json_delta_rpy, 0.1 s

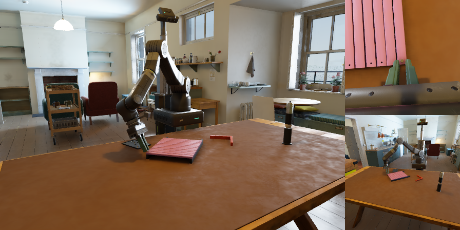R 470 -472 47, 37 25 -89, 67 -74 6, 12. Base. Camera 1463 -921 415, -84 51 -19, 52 85 -1

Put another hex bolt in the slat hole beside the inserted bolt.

{"arm": {"position": {"x": -1.6, "y": 0.8, "z": 2.8}}}
